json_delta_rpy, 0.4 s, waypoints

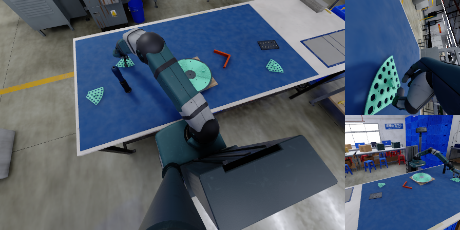R 772 263 34, 43 -29 -85, 56 83 0, 7, tips 17 31 105, 18 63 107, 7 43 72. Base. Camera -7 155 676, 34 -12 -93, -33 -95 0

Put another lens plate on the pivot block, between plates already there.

{"arm": {"position": {"x": -0.9, "y": 0.5, "z": -6.1}, "grip": 0.11, "thumb": {"thumb_x": -0.2, "thumb_y": -2.3, "thumb_z": 0.8}, "index": {"index_x": -0.5, "index_y": 2.3, "index_z": 0.6}, "middle": {"middle_x": 0.0, "middle_y": -0.1, "middle_z": 1.8}}}
